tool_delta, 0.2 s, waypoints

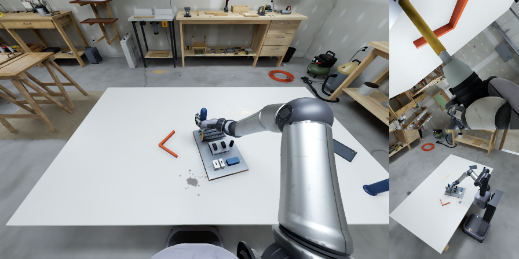R 30 479 493, -38 9 92, -91 18 -39, 0, tips 14 55 99, 17 60 105, 4 32 102, -11 49 102. Base. Head 0 50. Camera 1409, 0 76 65, 100 0 0

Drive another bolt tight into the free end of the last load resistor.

R504500500500500500500t501513492i500493499m501497498r500501500
